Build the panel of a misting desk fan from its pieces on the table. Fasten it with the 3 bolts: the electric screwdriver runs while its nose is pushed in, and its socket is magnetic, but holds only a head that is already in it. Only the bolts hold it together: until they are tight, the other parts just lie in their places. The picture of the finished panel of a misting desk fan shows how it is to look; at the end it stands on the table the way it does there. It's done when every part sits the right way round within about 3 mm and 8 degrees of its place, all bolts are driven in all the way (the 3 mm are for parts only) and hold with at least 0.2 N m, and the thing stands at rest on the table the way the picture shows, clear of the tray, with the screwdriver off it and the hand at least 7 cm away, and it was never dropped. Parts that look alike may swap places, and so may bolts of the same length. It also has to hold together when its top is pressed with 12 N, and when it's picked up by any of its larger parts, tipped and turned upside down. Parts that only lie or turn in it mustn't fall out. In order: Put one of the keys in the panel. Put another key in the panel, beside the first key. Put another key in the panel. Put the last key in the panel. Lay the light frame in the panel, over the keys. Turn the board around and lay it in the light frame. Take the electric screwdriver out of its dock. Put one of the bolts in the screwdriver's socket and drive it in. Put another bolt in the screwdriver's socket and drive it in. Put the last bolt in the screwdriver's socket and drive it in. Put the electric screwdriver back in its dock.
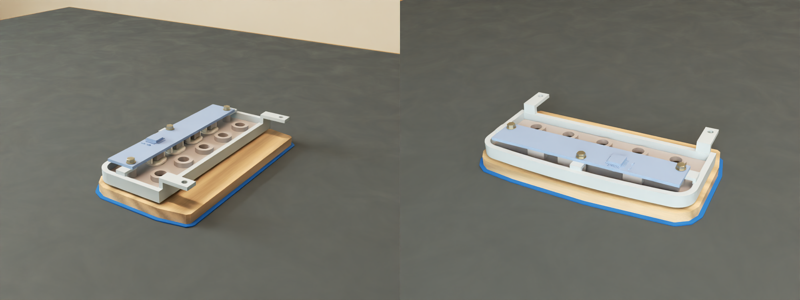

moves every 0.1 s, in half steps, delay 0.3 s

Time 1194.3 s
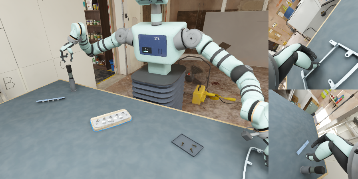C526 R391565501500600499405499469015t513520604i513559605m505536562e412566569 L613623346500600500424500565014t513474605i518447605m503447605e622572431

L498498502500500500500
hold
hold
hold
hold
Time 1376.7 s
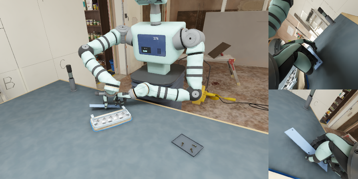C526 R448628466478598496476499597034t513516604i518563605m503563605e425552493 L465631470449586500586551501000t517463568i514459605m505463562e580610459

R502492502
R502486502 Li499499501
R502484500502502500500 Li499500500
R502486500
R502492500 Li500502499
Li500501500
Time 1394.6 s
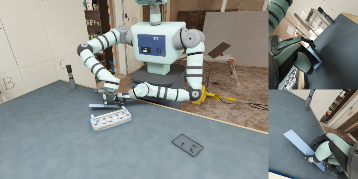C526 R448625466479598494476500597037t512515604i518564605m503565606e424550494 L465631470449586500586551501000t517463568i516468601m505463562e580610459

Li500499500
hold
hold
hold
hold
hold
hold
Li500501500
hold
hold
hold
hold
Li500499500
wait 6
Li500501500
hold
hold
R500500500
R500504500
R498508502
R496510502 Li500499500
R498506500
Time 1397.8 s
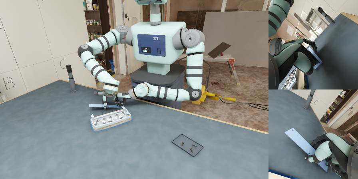C526 R448628466479598494476500597037t512515604i518564605m503565606e424552494 L465631470450586500586550501000t517463568i516468600m505463562e580610459

Li500501500
hold
hold
hold
hold
hold
hold
Li500499500
hold
hold
hold
hold
hold
Li500501500
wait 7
Rt500503500i500497500m500496499 Li500499500
Rt500505500i500495500m500494499
Li499499500
Rt500501500i499500500m501500500
Rt501504500i500498500m500499500
Rt501506499i500497499 Li500500501
Ri500496499m500498500 Li500501500
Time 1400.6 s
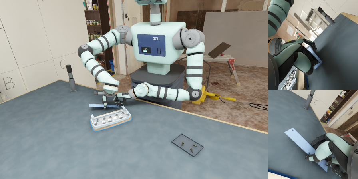C526 R448628466479598494476500597030t512518605i518560605m504560605e424552494 L465631470450586500586550501000t517463568i516468600m505463562e580610459

Rt500506498i500495499m500497499
Rt500506499
hold
hold
Rm500498500 Li500499500
hold
hold
hold
hold
Li499500500
Li500501500
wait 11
Ri499497500 Li499500500
hold
Li499499500
Ri500496499
hold
hold
hold
hold
Li500501500
hold
Rt500504499i500498499
Rt500501500i500499500m500499500
Rt500499500i500501500m500501500
Rt500498500i500502500m500502500
Rt500498500i500502500m500503500
Rt500497500i500503500m500503500
Rt500497500i500503500m500503500
Li500499500
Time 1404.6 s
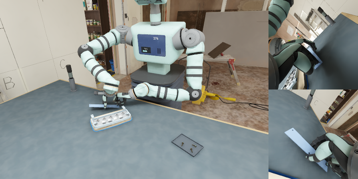C526 R448628466479598494476500597031t512517605i518561605m503561605e424552494 L465631470449586500586551501000t517463568i516468600m505463562e580610459

hold
Ri500501500
R502496500502500500500 Li499500501
R502490500506502503500
R504486498508502503500
R504484496508502503500 Li500501499
R504486498506502503500
Li499499500
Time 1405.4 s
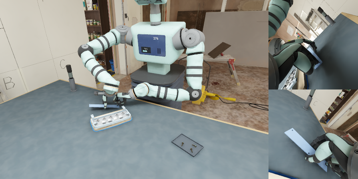C526 R448627466478597497477498597037t512514605i518564605m503564605e425551493 L465631470450586500586550501000t517463568i516469601m505463562e580610459

Li499498501
Li499497501
hold
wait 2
L500496502
L500488502
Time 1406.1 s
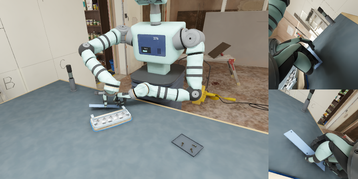C526 R448625465476597501478494597037t512514605i518564605m503564605e427549491 L465631470450586500586550501000t517463568i516468600m505463562e580610459

L500478502i499499501
L500474502
L500478502i499498501
L502486502i499496502
Li499495502
hold
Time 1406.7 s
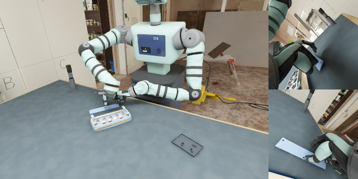C526 R448625465476597501478494597037t512514605i518564605m503564605e427549491 L465627470450586500586550501000t517463568i515465602m505463562e579610459

L500498500
Li500499501
hold
hold
hold
hold
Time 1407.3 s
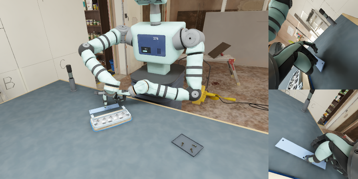C526 R448625465476597501478494597037t512514605i518564605m503564605e427549491 L465626470450586500586550501000t517463568i515460605m505463562e579610458

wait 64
L502498502
R500496502500496500500 L500504502
R498496502498490498500 L498510500
R498498500496484498500 L496516500
R498498500494480497500 L494518501
R498498500494482499500 L498512504
R498498500496488500500 L499506506
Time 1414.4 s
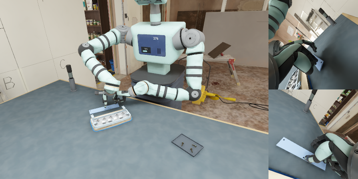C526 R448625465478597499473495596037t512514605i518564605m503564605e426549491 L465628469450586500586550501000t517463568i515460605m505463562e579610459

R500496500498494500500 L500504504
L502504504
L502504502500502498500
R500498502 L500504502
hold
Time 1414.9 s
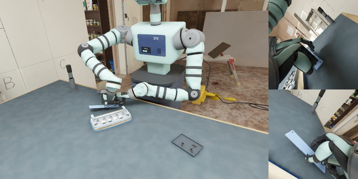C526 R447625465479597493462499592037t512514605i518564605m503564605e425550493 L464631470449586500586551501000t517463568i515459605m505463562e578610460

hold
Li500502499
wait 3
Li500504499
hold
Li501505498
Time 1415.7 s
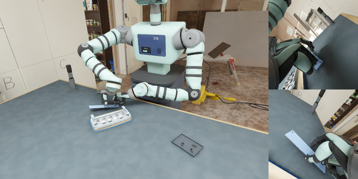C526 R447625465479597493462499592037t512514605i518564605m503564605e425550493 L464631470450586500586550500000t517463568i514459605m505463562e578610459

Li500503499
hold
Li500503499
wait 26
R502500502
R502504502
R500508500498502498500
R500510500496504498500
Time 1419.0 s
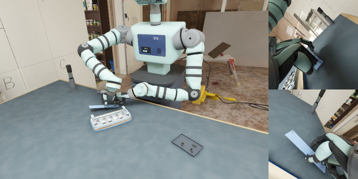C526 R447625465479597493462499592037t512514605i518564605m503564605e425550493 L464631470450586500586550500000t517463568i514460605m505463562e578610459

R500508502
R500504502498502500500
hold
hold
R500498502
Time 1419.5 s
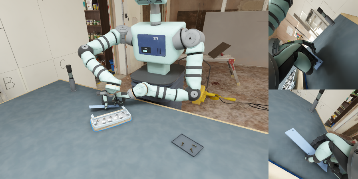C526 R447628465480598492464500593037t512514605i518564605m503564605e424553494 L464631470450586500586550500000t517463568i514460605m505463562e578610459

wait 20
Li501503498
hold
Rt500502500i500499500m500498500
Rt500505500i500495500m500495500 Li500499500
Rm500495500 Li500503499
Rt500505500i500495500m500495500 Li500504499
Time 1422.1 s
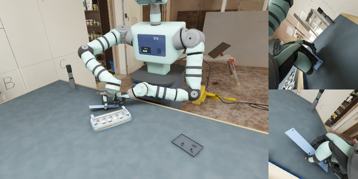C526 R447628465480598491464501593037t512514605i518564605m503564605e424553494 L464631470450586500586550500000t517463568i515459604m505463562e578610459

Rt500503500i500499500m500499500
Rt501506499i500498499m500498499
Li500503499
Rt501507498i500496499m500497499
hold
Rt500506499
Li500503499
Rm500497499
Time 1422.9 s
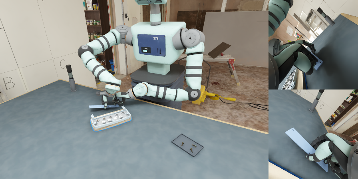C526 R447628465480598491464501593027t513519604i518559605m503559605e424553494 L464631471450586500586550500000t517463568i514460604m505463562e578610459

Li501504499
hold
hold
Li500502499
Li500502499
hold
hold
hold
hold
Li500501500
hold
Li499500500
hold
Li499499500
hold
hold
hold
hold
Ri500497500
hold
Li499498500
hold
hold
hold
hold
Li499498500
Li499497500
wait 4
Li499497500
Li499496501
L500498500
L500490498i499495501
L502476496500498500500i499495501
L509462493i499497501
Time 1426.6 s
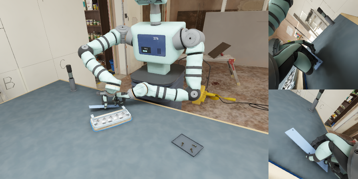C526 R447628465480598491464501593027t513519604i518559605m503559605e424553494 L464631471450586500586550500000t517463568i515461604m505463562e578610459

R502494502 L520456480500494502500
R502492500 L532452463500490502500i500501500
R504484496 L546452449500486502500i500501500
R507474491500500498500 L555454440500484502500
R510460479500498496500 L560456434500482502500
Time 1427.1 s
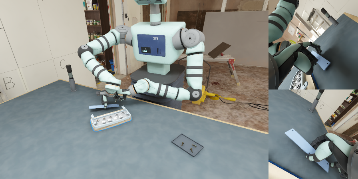C526 R447628465480598491464501593027t513519604i518559605m503559605e424553494 L467623467449586499586551504000t517463568i514458605m505463562e580609458

R514450467499498494500 L560456432498482502500
R523448452497496490500 L558456432498482502500
R531452437498494486500 L558456432500480502500
R536470429498494486500i500496499 L558456434500482502500
R538488426498494486500 L557458436498482502500
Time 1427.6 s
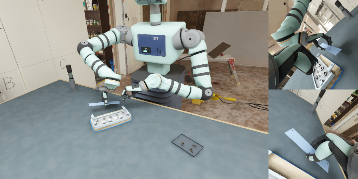C526 R450618458484598490463503593027t513519604i518559605m503559605e425547491 L482611448449585490584552516000t517463568i515460604m505463562e593606453

R536506428498494484500 L558458434498480502500
R534520431496494485500t500507499 L558456434498482502500
R528530445495496487500m501498500 L556456434498482502500
R520532460497496492500 L556456432498480502500
R510528479496498496500 L554456431498482500500
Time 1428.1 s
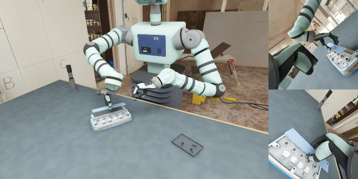C526 R460615438499599489459509591027t512519604i518559605m503559605e437547482 L498599429450584481579554531000t517463568i515460604m505463562e606600449

R503518492m500497499 L552454431498482500500
R500508500 L552454433498482502500
L553454435498482502500
R500498504 L553452437498482502500
L553450439498482502500
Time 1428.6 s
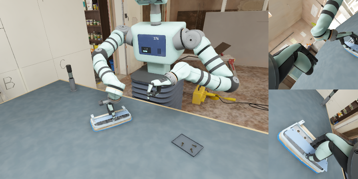C526 R464622429505599488458513590027t512519605i518559605m504559605e448556478 L513587409453584472572555543000t517463568i515460604m505463562e618589444

L553448437498482502500
L553448437498482502500
L551450439498482500500
L550454443498482500500
Rt501507499 L544466450498484502500
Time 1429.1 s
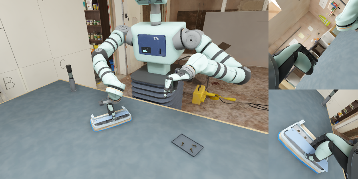C526 R464623430505599487458513590027t512519605i518559605m504559605e448556479 L529574390457582464563557553000t517463568i515460604m505463562e627577440

L534482462498488500500
L521494476498492500500
L509502489
L502504498
hold
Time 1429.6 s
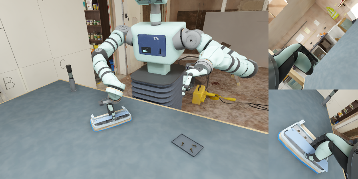C526 R464623430505599487458513590027t512519605i518559605m504559605e448556479 L541566376462582458555557561000t517463568i515460604m505463562e632568439

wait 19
Rt501507499
hold
hold
hold
hold
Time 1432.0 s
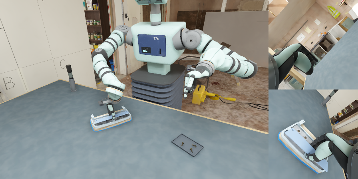C526 R464623430505599487458513590027t513519605i518559605m504559605e448556479 L541567374462582457554558561000t517463568i515460604m505463562e632569440

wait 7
Rm500498500
hold
hold
Rm500497499
hold
hold
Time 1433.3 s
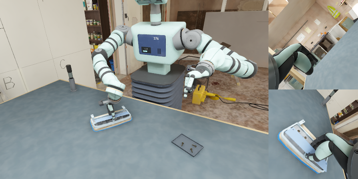C526 R464623430505599487458513590027t513519605i518559605m504559606e448556479 L541567374462582457554558561000t517463568i515460604m505463562e632569440

hold
hold
hold
hold
hold
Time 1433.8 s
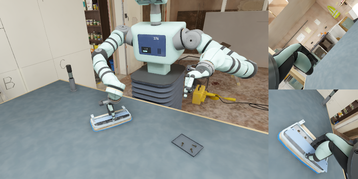C526 R464623430505599487458513590027t513519605i518559605m504559606e448556479 L541567374462582457554558561000t517463568i515460604m505463562e632569440

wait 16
Rt500507498
hold
hold
hold
hold
hold
R498498504
R498500504498498498500
R497502506496498498500
R497504506
